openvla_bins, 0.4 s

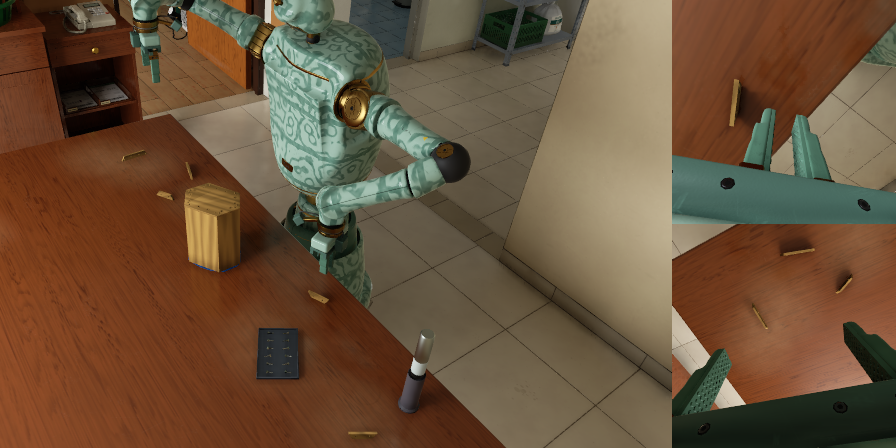R -542 -452 1766, -9 78 62, 45 59 -67, 110. L -24 110 1575, -9 78 62, 49 -51 71, 18. Base. Camera 1133, 9 -78 -62

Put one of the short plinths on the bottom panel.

128 128 128 128 128 128 255 123 141 120 128 128 128 28 128 128 128
